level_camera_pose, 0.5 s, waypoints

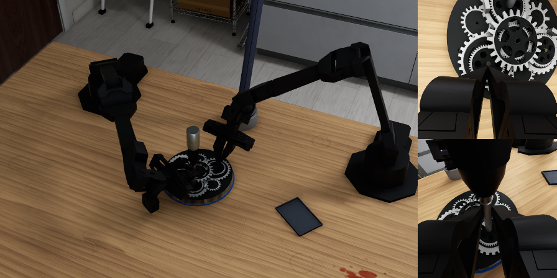R -57 1145 1099, 66 47 58, 62 10 -78, 11. L 13 1187 1182, -30 92 -26, -88 -16 45, 0. Camera 1231, -1 68 73, 100 1 0
R486786525566547558562510422011 L503797546470592474412484545000

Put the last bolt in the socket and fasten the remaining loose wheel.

R486786525566547558562510422006 L503797546471591472412485545000
